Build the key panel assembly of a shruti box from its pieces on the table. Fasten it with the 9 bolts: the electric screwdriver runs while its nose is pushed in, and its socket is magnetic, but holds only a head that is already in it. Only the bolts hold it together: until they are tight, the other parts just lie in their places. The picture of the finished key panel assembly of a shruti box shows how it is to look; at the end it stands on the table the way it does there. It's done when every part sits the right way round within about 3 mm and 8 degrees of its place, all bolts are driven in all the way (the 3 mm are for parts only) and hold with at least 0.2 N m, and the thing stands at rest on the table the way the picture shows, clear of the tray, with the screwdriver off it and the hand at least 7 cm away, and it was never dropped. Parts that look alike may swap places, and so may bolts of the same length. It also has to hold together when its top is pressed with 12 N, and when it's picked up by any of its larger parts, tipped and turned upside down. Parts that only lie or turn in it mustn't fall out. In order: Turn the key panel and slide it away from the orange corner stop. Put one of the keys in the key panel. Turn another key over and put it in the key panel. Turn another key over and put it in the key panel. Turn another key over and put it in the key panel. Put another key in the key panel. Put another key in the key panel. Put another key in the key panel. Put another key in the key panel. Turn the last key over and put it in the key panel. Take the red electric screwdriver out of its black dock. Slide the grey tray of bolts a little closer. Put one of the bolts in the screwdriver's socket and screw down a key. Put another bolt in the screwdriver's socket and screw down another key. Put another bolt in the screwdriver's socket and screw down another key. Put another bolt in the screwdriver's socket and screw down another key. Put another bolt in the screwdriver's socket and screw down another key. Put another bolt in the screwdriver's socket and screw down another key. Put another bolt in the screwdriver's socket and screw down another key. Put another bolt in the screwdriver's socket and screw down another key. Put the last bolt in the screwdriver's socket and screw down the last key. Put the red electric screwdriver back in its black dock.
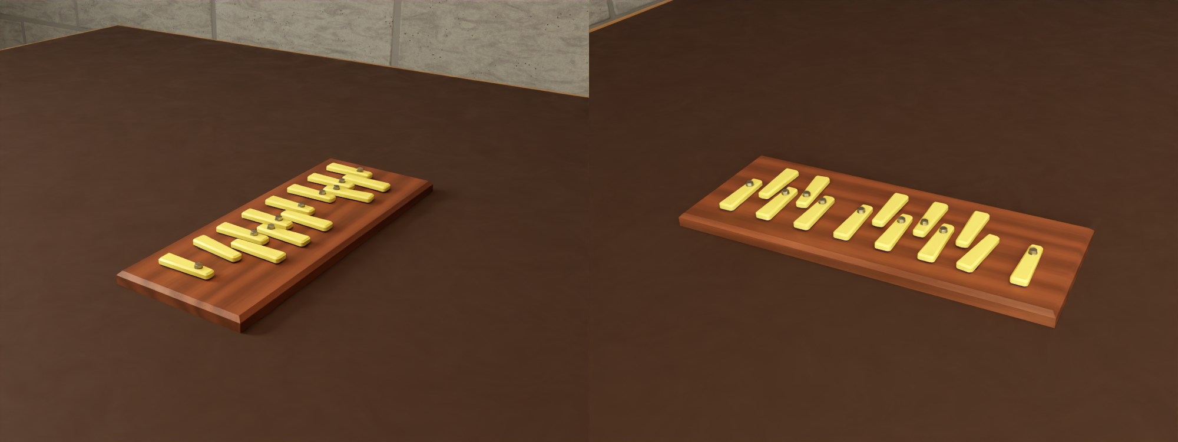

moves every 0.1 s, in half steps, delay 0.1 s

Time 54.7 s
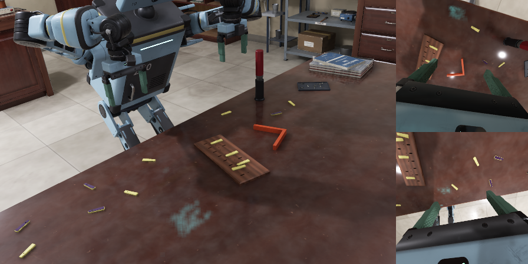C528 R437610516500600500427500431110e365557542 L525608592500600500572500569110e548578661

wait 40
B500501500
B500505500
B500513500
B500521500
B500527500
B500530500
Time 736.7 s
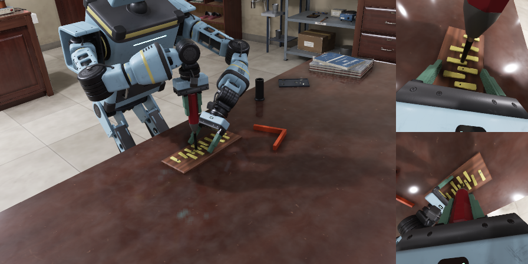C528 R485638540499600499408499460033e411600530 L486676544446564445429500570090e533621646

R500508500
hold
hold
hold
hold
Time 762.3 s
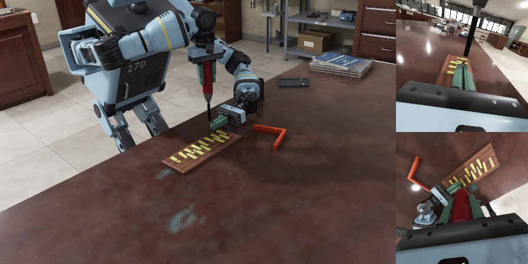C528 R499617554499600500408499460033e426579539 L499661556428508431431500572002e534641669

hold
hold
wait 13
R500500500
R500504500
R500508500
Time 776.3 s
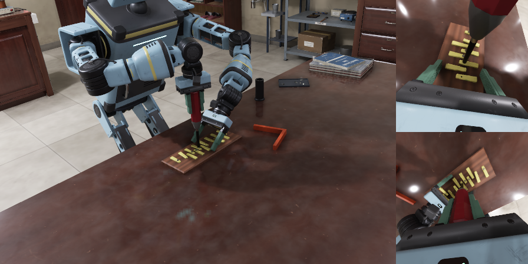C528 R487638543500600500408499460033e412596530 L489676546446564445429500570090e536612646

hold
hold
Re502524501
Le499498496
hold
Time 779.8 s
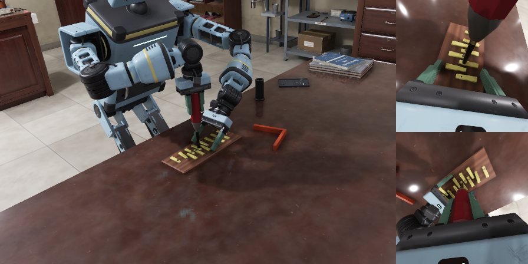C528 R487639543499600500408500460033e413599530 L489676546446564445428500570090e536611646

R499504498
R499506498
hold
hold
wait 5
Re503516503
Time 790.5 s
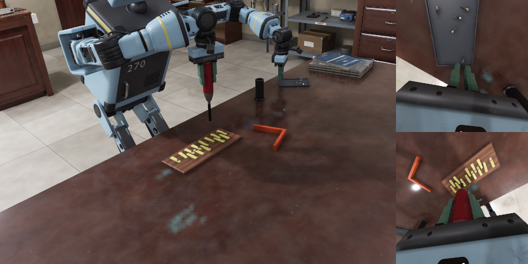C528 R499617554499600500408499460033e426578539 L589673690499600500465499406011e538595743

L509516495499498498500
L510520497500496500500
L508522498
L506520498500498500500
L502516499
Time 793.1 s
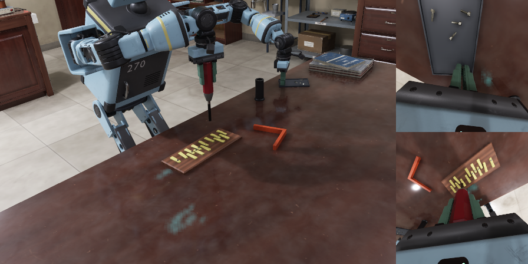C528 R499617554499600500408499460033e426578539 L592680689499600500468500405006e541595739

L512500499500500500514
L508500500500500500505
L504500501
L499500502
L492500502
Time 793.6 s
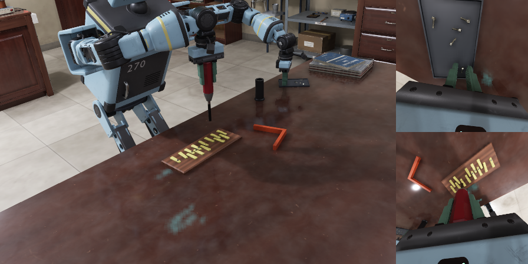C528 R499617554499600500408499460033e426578539 L594680689499600500468499405020e542595737

L488500503
L488500503
L493498504
hold
L500500500
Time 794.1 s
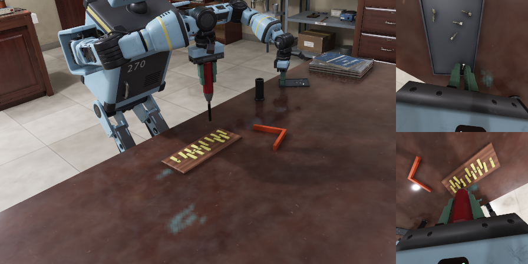C528 R499617554499600500408499460033e426578539 L592679689499600500468500405011e541595739

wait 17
L498500501
hold
L498502501
hold
L498502501
L498502499500500500489
hold
L498502499
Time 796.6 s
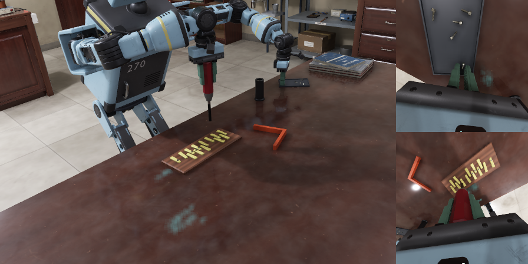C528 R499617554499600500408499460033e426578539 L591680689500600500468500405007e541595739

hold
hold
hold
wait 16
L500502500500500500508
L500496500
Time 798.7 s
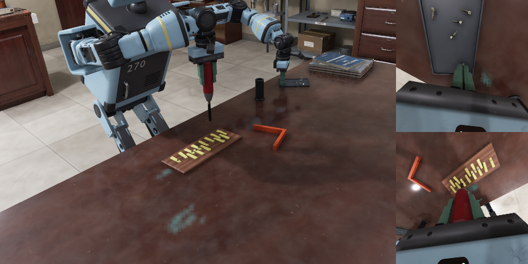C528 R499617554499600500408499460033e426578539 L591680689500600500468500405002e541595739

L499488502
L498474501
L497462497500502500500
L496456485499508498500
L491456467499516496500
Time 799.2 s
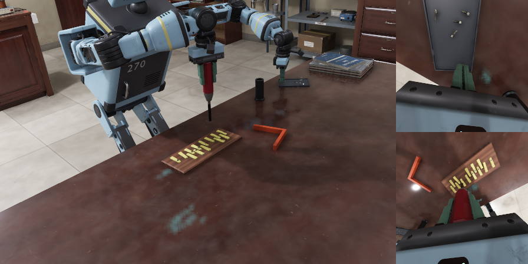C528 R499617554499600500408499460033e426578539 L591674689500600500467500406002e540595741

L482460445496526493500
L475468426493536490500
L471474411492542488500
L469478403490546488500
L466478401489546489500
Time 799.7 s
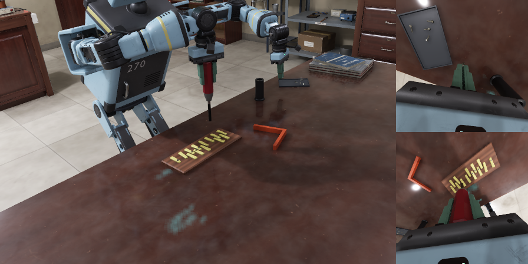C528 R499617554499600500408499460033e426578539 L586665673507600494443500418002e541593739

L467476403489546489500
L466474401487548491500
L464472402485548492500e520484459
L461478405485546492500
L456484404484548494500
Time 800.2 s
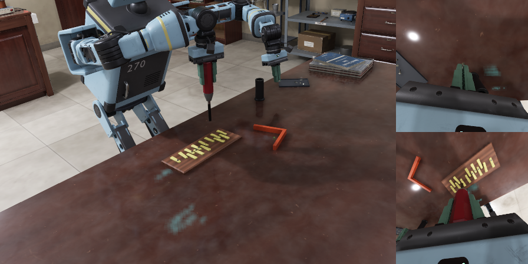C528 R499617554499600500408499460033e426578539 L576658646511597479413499451002e546590729

L446496411484548496500
L439502415484546496500e515496456
L431508418483546499500
L427510417484548500500
L425512419484548502500e513508444
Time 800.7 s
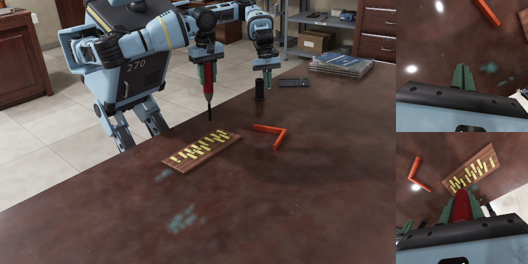C528 R499617554499600500408499460033e426578539 L561657621502592462400500494002e551589717

L428512421482548503500
L426512423483548505500
L425510425485546504500
L428510427485546506500e505520430
Re498496501 L425512425486548508500
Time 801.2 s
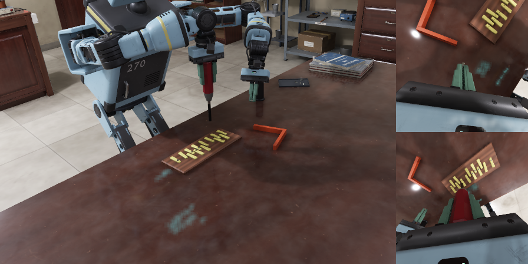C528 R499617554499600500408499460033e426578539 L541660600480586453408499539002e554594700

L423512426486548510500
L424510430486546510500
L429512431483540515500
L433510432479532522500
L438506436472518533500e475572455
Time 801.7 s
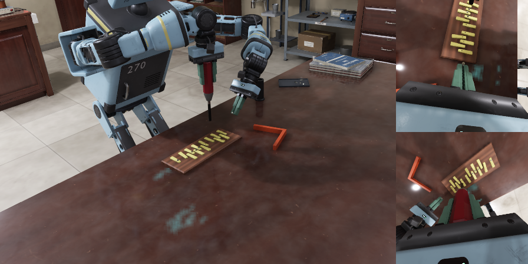C528 R499617554499600500408499460033e426578539 L520663580451576456433499574002e552604678

L446500440464506541500
L454496446460494549500
L459496451457486554500
L465492458461484546500
L468492461469486536500
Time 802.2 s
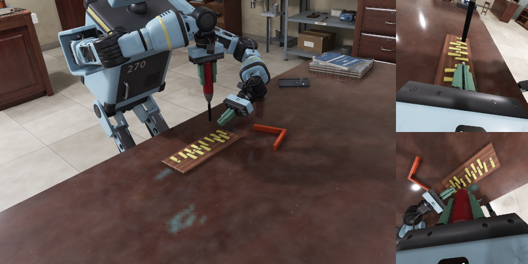C528 R499617554499600500408499460033e426577539 L506663563427533440436499577002e543629672

L470492467479492522500
L472494473489496511500
L478496481
L488498487
L494498493
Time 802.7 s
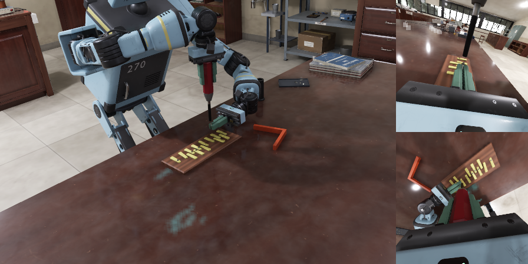C528 R499617554499600500408499460033e426577539 L498661555428508431431500573002e533642668

hold
hold
L501500502
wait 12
R500500500
R498504501
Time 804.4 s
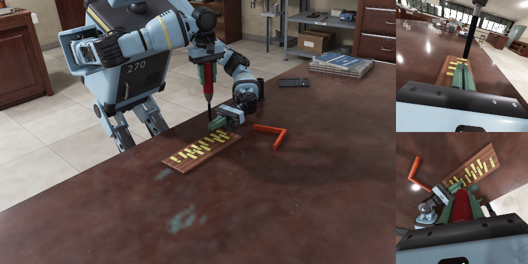C528 R499617554499600500408499460033e426577539 L498661554428508431431500572002e533642668

R498510499
R499512498
R499514498
R500514500
R500514500
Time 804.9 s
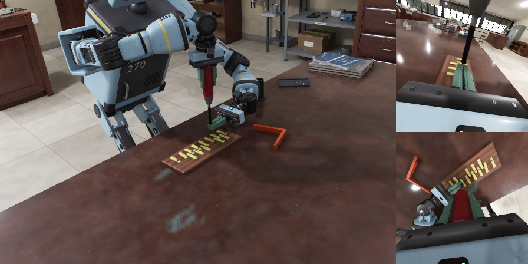C528 R499620554499600500408499460033e425579539 L498661554428509431431499572003e533642668

R500516500
R498514501 L500494500498500501508
hold
R498504501
R500498500
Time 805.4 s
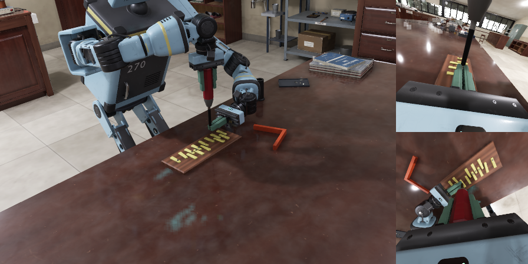C528 R499622554499600500408499460033e425580538 L498662554428509431431500572003e533642668

R500496500
R500494500
hold
hold
hold
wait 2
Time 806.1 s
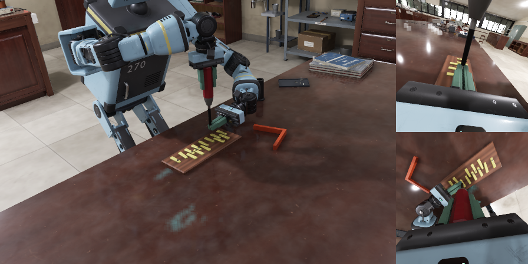C528 R499621554499600500408499460033e425580539 L498661554428508431431500572002e533642668

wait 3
L500498500498500501514
L500500500
L500500500500500500518
hold
R500498500 L501502504500500500515
R493500496 L504506507502500499500
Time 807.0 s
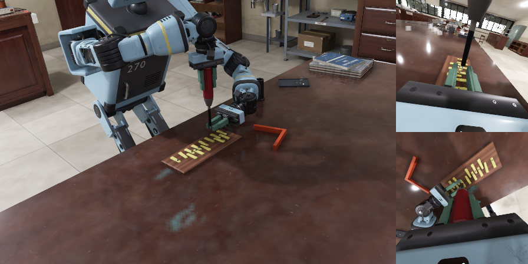C528 R499622554499600500408499460033e425580538 L498661554428508431431500572021e533642668

R485506490 L507508510503500497520
R479512483 L506512507508498492500
R474518480 L502520501517498481525
R474522482 L493526496529498469500
R479524485 L485532490541498460519e540398458
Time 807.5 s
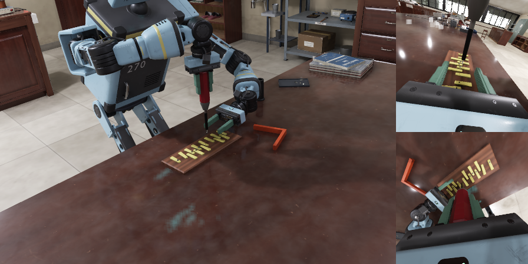C528 R495624551499600500408499460033e420582535 L499664556429515431430500572061e536639669

R489524489 L487534489541498460500
R495522495 L493532490535498463503
R500518500 L495528495528498473500
R501510502 L498522499518498483500
R501504502 L498520501508498492500
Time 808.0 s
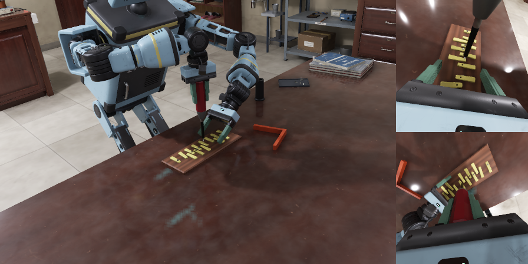C528 R492632548499600500408499460033e417586533 L496673553443560444429500571090e541615656

L498516499
L500512500
L498508501
hold
hold
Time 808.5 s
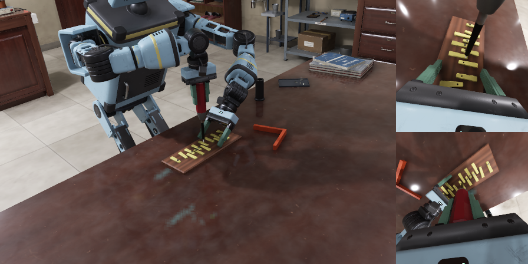C528 R492632548499600500408499460033e417586533 L496676553446564445428500570090e541614654

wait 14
R502502501
R503506503
R505508505
R507508504
R505506505
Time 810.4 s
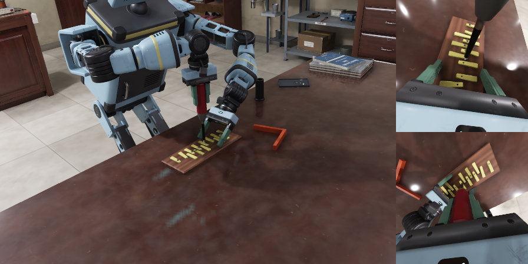C528 R492634549499600500408499460033e418587533 L496676553446564445428500570090e541614654

R503504503
R500504500
hold
R500502500
hold
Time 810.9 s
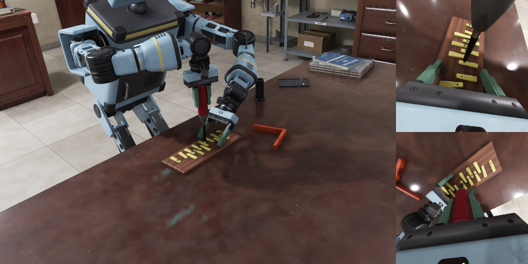C528 R493636549499600500408499460033e418588533 L496676553446564445428500570090e541614654

R500502500
hold
R498502499
R498502501
R500502500
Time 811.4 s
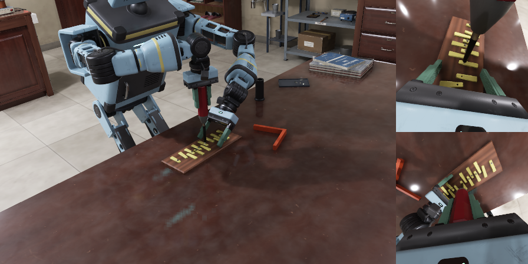C528 R493636549499600500408499460033e418588533 L496676553446564445428500570090e541614654

R500502500
hold
R500502500
hold
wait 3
Re504536501
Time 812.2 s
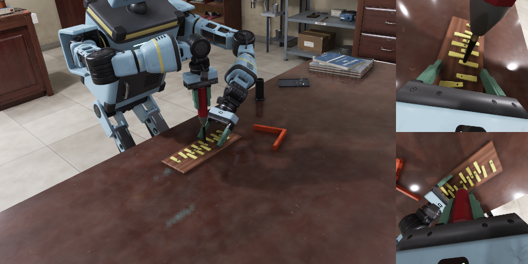C528 R493637549499600500408499460033e418589533 L496676553446564445428500570090e541614654

hold
hold
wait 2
R502500499
R502500501
hold
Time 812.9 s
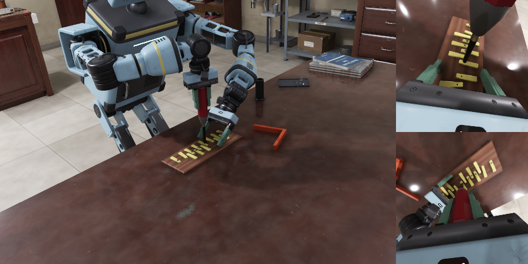C528 R493637550499600500408499460033e419593533 L496676553446564445428500570090e540614654

R501498502
hold
hold
hold
R499500498
hold
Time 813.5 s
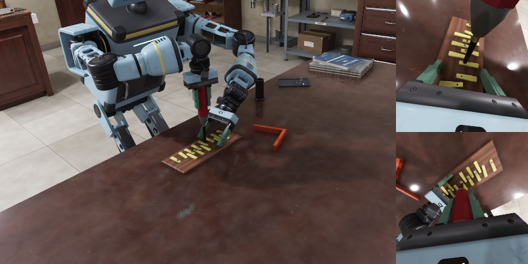C528 R493637550499600500408499460033e419593533 L496676553446564445428500570090e540614654

hold
hold
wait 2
Re502512499
Le499496496
hold
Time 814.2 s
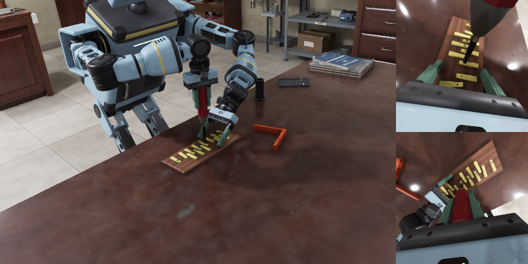C528 R493637550499600500408499460033e419594533 L496676553446563445428500570090e541614654

hold
hold
hold
R501498498
hold
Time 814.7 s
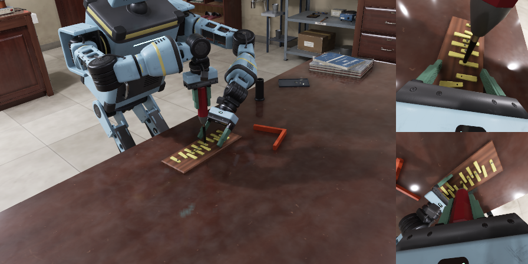C528 R493637550499600500408499460033e419594533 L496676553446564445428500570090e540613654

R503500497
hold
R502498499
R501498502
R499500502
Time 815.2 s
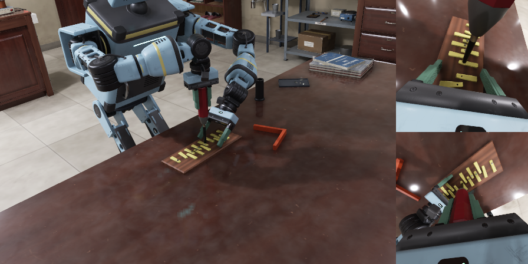C528 R493637549499600500408499460033e419594534 L496676553446564445428500570090e540613654

R497500503
R496500501
hold
R497500497
R499500496
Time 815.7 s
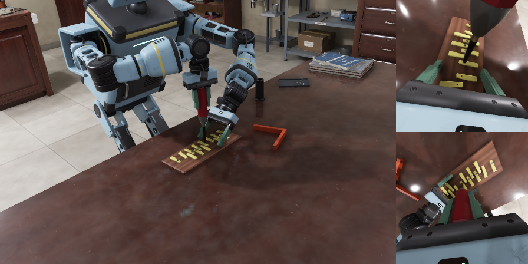C528 R493637550500600500408500460033e418594533 L496676553446564445428500570090e540613654

R501502496
R503500497
R503500497
R504500499
R502500501
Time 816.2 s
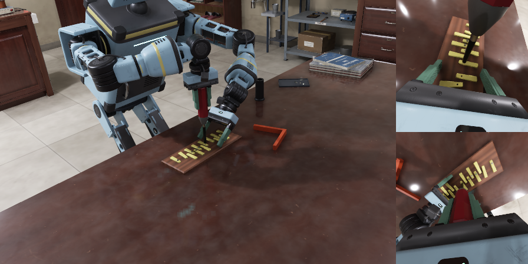C528 R493637549499600501408499460033e419594533 L496676553446564445428500570090e540613654

R503500503
R501500504
R497500505
R495500504
R496500499
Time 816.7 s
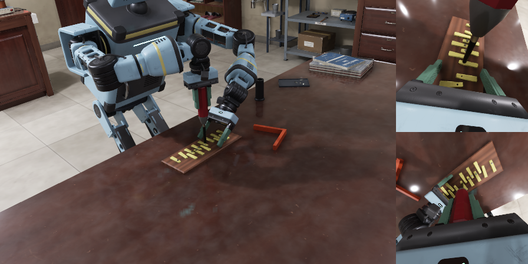C528 R493637550499600499408499460033e419594534 L496676553446564445428500570090e540613654

R497500497
R497500497
R499500498
R501500498
R502500499
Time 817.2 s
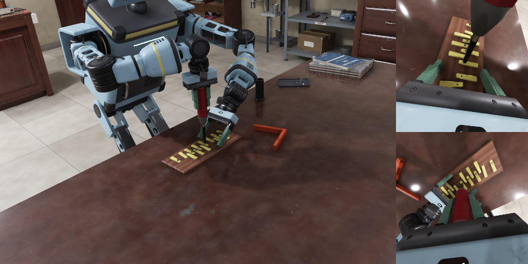C528 R493637550500600500408500460033e418594533 L496676553446564445428500570090e540613654

R502500499
hold
hold
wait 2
Re505524503
hold
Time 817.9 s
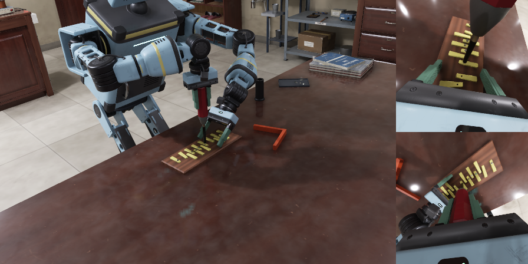C528 R493637550499600500408499460033e419594533 L496676553446564445428500570090e540613654

hold
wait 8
R500502500
R500506500
R500508500
R500508500
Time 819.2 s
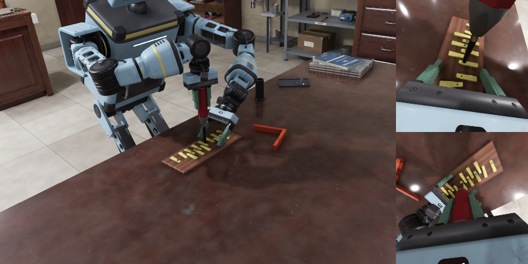C528 R493637549500600500408500460033e419597534 L496676553446564445428500570090e540613654

hold
R500508500
hold
hold
hold
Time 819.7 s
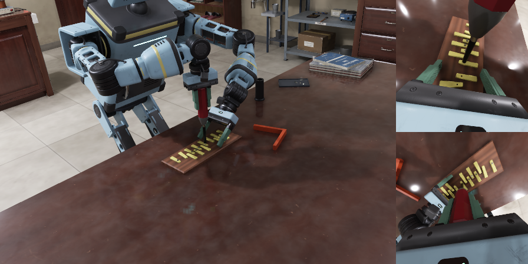C528 R493638550500600500408500460033e419597534 L496676553446564445428500570090e540613654

hold
R500508500
hold
hold
hold
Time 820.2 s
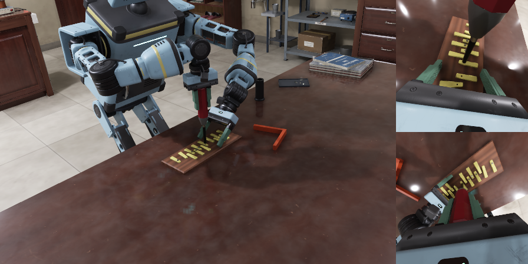C528 R493638550500600500408499460033e419598534 L496676553446564445428500570090e540613654

hold
R499508498
hold
hold
R500508500
